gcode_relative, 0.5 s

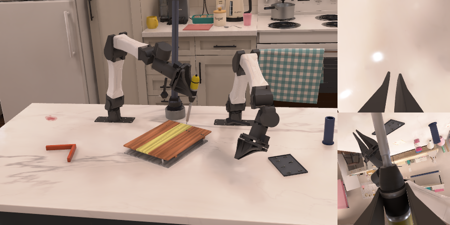R 333 140 1005, 24 87 -42, -96 29 5, 32. L 507 335 819, 42 -35 -84, -66 51 -55, 11. Camera 2036 417 1634, -90 -20 -38, -19 98 -6

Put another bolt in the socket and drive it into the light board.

T1 G91 G1 X-28.2 Y-3.8 Z-18.0 A-1.6 B-0.2 C-3.5 S27.3
T2 G91 G1 X-11.4 Y39.1 Z-9.1 A3.1 B10.5 C16.7 S11.4
